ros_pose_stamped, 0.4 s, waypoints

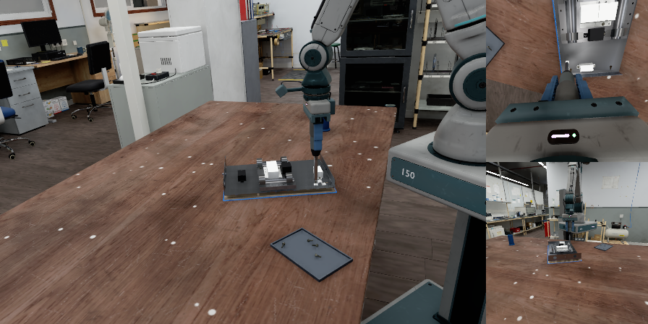R 247 -291 142, 0 0 -100, -50 -86 0, 34. Base. Camera 864 394 497, -45 -80 -40, -85 52 -7
pose: {position: {x: 0.2468, y: -0.2912, z: 0.1418}, orientation: {x: -0.966, y: 0.260, z: 0.001, w: 0.002}}
gripper: {position: 0.0343}
base: {forward: 0.0000, left: 0.0000, turn_left: 0.000}

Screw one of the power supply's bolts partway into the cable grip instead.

pose: {position: {x: 0.2468, y: -0.2911, z: 0.1381}, orientation: {x: -0.966, y: 0.260, z: 0.001, w: 0.002}}
gripper: {position: 0.0002}
base: {forward: 0.0001, left: -0.0001, turn_left: -0.001}
